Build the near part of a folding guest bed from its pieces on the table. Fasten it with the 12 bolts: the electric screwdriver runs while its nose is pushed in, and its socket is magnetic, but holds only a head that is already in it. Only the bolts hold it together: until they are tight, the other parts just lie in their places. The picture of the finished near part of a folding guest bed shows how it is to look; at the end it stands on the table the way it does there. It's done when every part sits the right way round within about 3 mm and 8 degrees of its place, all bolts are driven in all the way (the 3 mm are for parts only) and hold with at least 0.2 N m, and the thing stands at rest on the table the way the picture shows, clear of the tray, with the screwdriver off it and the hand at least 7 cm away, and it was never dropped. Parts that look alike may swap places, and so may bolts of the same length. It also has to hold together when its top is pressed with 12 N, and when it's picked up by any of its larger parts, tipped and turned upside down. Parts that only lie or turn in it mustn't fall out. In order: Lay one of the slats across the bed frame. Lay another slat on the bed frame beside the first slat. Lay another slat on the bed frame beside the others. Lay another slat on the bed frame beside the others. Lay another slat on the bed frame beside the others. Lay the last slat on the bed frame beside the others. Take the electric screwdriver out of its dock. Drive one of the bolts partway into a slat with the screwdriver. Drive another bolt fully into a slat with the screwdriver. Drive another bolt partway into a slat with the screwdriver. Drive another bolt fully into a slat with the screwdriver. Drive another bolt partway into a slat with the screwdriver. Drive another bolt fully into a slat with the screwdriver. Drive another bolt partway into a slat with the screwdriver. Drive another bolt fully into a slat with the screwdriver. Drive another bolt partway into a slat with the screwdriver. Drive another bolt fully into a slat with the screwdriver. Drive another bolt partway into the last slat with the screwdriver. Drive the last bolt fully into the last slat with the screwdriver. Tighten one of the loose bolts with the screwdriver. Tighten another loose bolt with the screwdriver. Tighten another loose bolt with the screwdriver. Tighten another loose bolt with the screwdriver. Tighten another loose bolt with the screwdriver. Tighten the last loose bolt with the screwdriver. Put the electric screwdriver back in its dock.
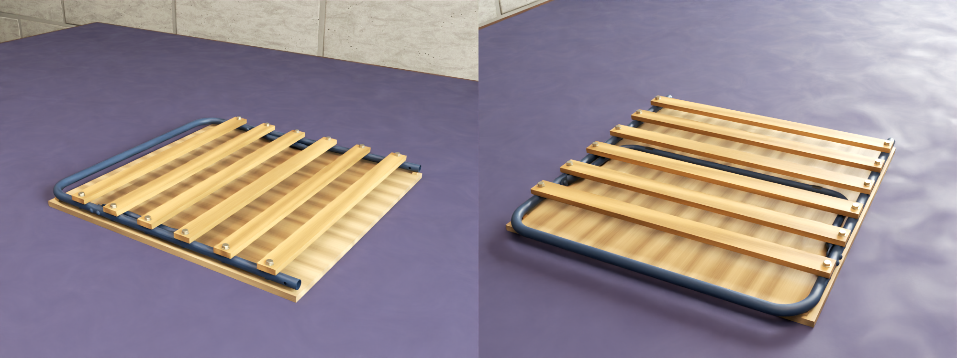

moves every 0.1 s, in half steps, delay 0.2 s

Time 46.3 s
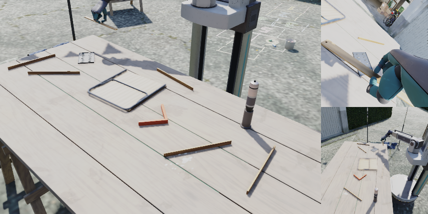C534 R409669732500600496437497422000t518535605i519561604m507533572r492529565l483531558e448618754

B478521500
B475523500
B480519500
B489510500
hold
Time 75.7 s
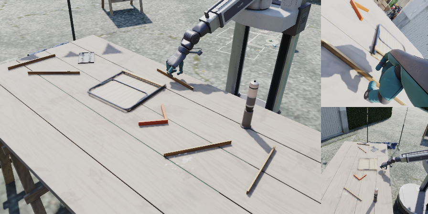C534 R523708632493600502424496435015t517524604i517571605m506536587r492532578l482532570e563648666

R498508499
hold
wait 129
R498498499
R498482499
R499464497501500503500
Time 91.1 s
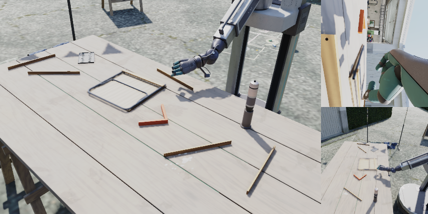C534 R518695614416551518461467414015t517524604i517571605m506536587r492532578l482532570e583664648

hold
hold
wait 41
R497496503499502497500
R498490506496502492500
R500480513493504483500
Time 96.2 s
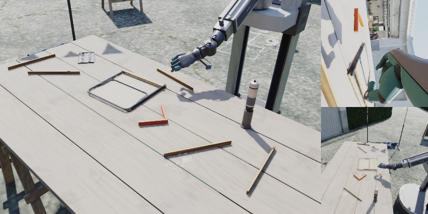C534 R519690618429568518450470419015t517524604i517571605m506536587r492532578l482532570e582653651

R500500525487510464500
R500510525487510464500
R500518525487510464500
R499526527487510464500
R499534527487508464500
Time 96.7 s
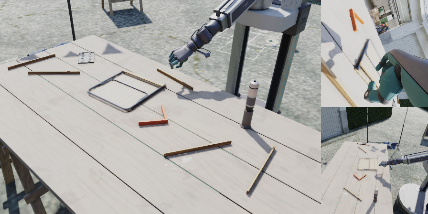C534 R521691625456589513436479426015t517524604i517571605m506536587r492532578l482532570e576643657

R499544527485508463500
R500552525486508466500
R499554521489508471500
R499550515495506479500
R499540508498502489500
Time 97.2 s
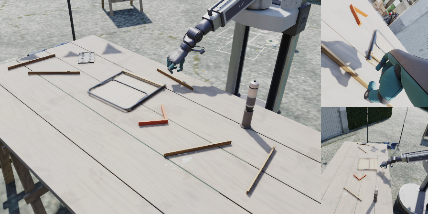C534 R522702631486599503426492433015t517524604i517571605m506536587r492532578l482532570e567644665

R499530504
R498518499
R499510497
hold
hold
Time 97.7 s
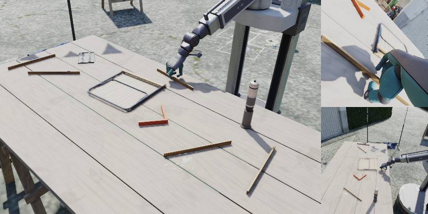C534 R523710632493600502424496435015t517524604i517571605m506536587r492532578l482532570e563651666

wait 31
R496502499
R488502492
R484502486
R484500484
R486500487
R488500492
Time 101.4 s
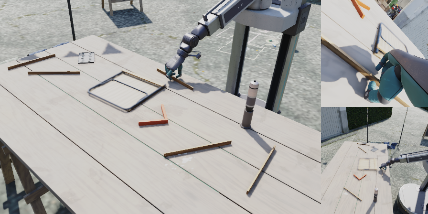C534 R521711631493600502424496435015t517524604i517571605m506536587r492532578l482532570e561652665

R491500495
hold
R502500501t500502500i500498500
R506502506t500503499m500500499r500499499l501500500
R507502509t501505499i501495499m500498496r500499496l501499497
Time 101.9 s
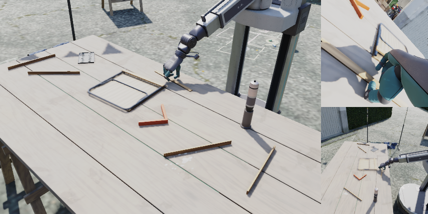C534 R519711629493600502424496435015t517524604i517571605m506536587r492532578l482532570e559652663

R506502506l501499496
R503504503t500499500i500501500m500500499r500500499l500500499
Rm500501503r500501503l500501502
hold
Rt500499501m500501502l500501502
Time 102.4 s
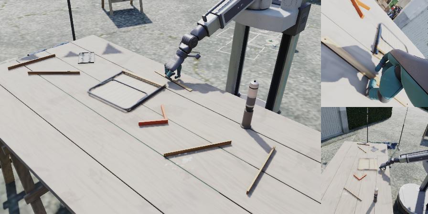C534 R521711630493600502424496435007t518528603i518567604m506535583r492531575l483531567e561652664

Rl500500502
hold
Rl500500501
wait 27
R500502500
R501504498498502499500
R501506498
R501506498500500500500
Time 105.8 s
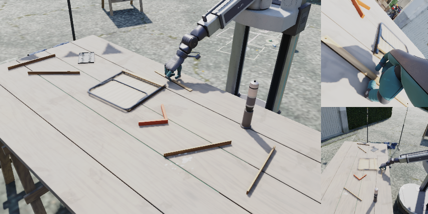C534 R521712630493600501424496435012t517526604i518570605m506536587r492532578l482532570e561652664

R500508500
R498508499
R497508501
R498500499
hold
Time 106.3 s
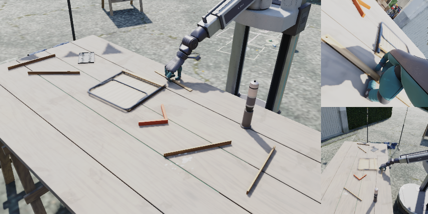C534 R521713630493600501424496435012t517526604i518570605m506536587r492532578l482532570e561654664

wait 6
Rt500501500
R498502499t500503499i500498499m500500499r500499498l500500499
Rt500504499i500496499m500498496r500499496l501499496
Rt500504499m500498496r500499496
R500502500t500503499i500497499m500498496r500499496l502499496
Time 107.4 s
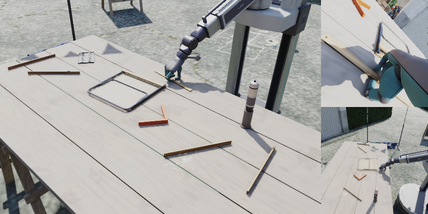C534 R521713630493600501424496435010t518528604i518569604m506536586r492531578l482532570e561654664

Rt500503499i500497499m501498496r500499496l501499496
Rm501499496r500499496l501499496
Rt500503500i500498500m500499496r500499496l501499496
Ri500498500m500499496r500499496l501500497
Rt500503500i500497500m500499496r500499496
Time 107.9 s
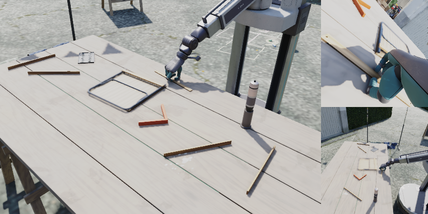C534 R521714630493600501424496435001t518532602i518564603m507533579r492530572l483530563e561654664

Rm500499496r500499496l500501498
Rt501504499i501497499m500500497r500500496
Ri501496499m500500498l500501499
Rm500501498r500500497
hold
Ri500498499r499500498
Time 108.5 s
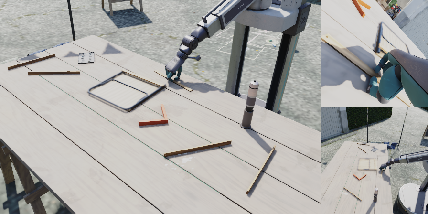C534 R521713630493600501424495435000t518534603i519562604m507532572r492529566l483531558e561654664

Rt500504498m500500501
Rl501500502
Ri500498499r500501499
Rl501500501
Rm500500499r500500498
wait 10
R496498499499500497500
R496494501497500497500
R497486501495500496500t500504498i500496499
R499480502492500493500
R499472502494500494500t500504499
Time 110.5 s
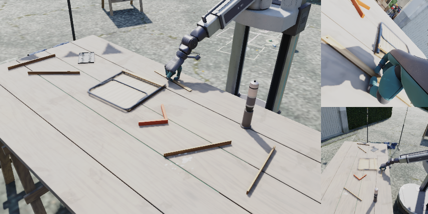C534 R521713630494600500424496435000t518535603i518562604m507532572r492529565l483531558e560653665

R497464501i501495498
R498460499
R498462499t500505498
R498472499
R498488499
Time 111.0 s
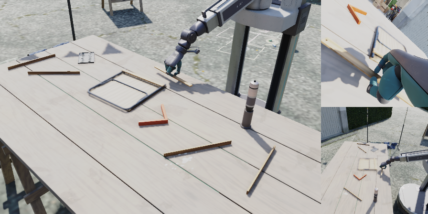C534 R521705630498600496424496435000t518535604i519561604m507532572r492529565l483531558e560647667

R498498499
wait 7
Rt501505498
R494498498
R480492495501498498500
R462488493501496496500
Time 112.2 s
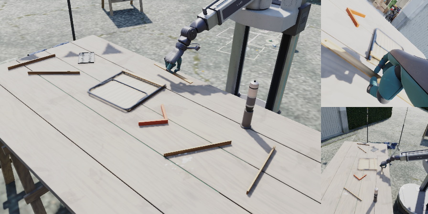C534 R521701630498600496424496435000t517535604i519561604m507532572r492529565l483531558e560644667

R441482488503492497500
R425480485504490495500
R411478482504490495500
R405484482506490496500
R403490481506488496500
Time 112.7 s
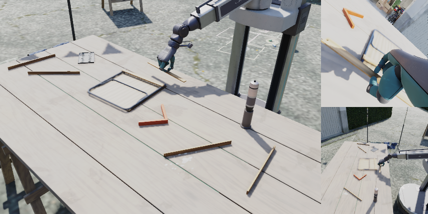C534 R510697628501600498427499431000t518535605i519561604m507532572r492529565l483531558e547641664

R403498481506488496500
R405504480506488496500
R413508483504490495500
R431510485503492497500
R451512489503494499500
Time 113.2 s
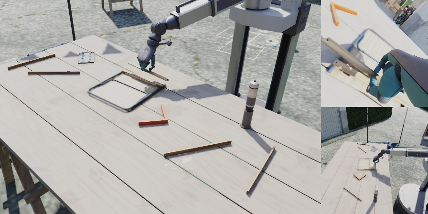C534 R485696623506600503435506424000t518535605i519561604m507532572r492529565l483531558e519638657

R467510493
R476506496500498500500
R484504497
R490502499
R496502499
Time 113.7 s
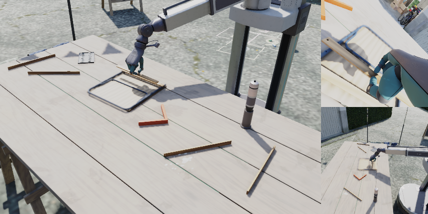C534 R472698621508600506439509421000t518535605i519561604m507532572r492529565l483531558e504640654

hold
hold
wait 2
R500500500501498498500
hold
hold
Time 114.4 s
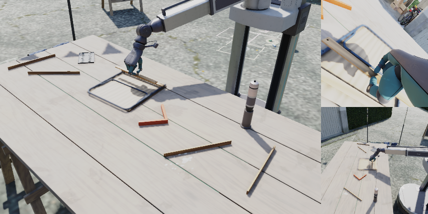C534 R471698621507600506439509421000t518535605i519561604m507532572r492529565l483531558e503641654

hold
hold
hold
hold
hold
Rt500505497
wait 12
Ri501495497
hold
hold
